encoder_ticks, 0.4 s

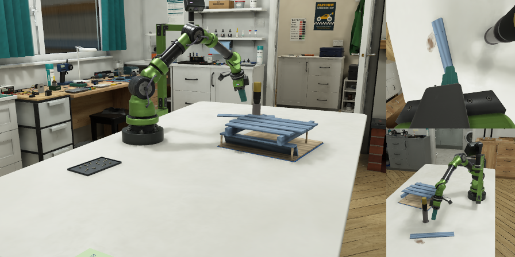R joints -53 44 20 76 -30 45 53, 246 552 103, 14 38 -91, 24 -91 -34, 0. Camera 847 -1303 430, -42 88 -24, 90 43 0
1446,2547,2278,2915,1705,2557,2650,0

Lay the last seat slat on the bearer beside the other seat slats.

1399,2721,2333,2739,1554,2529,2726,0
